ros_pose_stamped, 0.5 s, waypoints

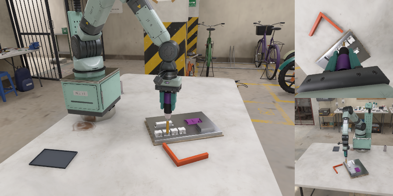R 425 -175 926, -1 -1 -100, -100 9 1, 33. Camera 550 -932 1271, -25 89 -37, 97 26 -2
pose: {position: {x: 0.4253, y: -0.1748, z: 0.9258}, orientation: {x: 0.676, y: -0.737, z: 0.000, w: 0.005}}
gripper: {position: 0.0329}

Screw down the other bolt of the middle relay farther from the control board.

pose: {position: {x: 0.4242, y: -0.1720, z: 0.9214}, orientation: {x: 0.675, y: -0.738, z: 0.000, w: 0.005}}
gripper: {position: 0.0000}
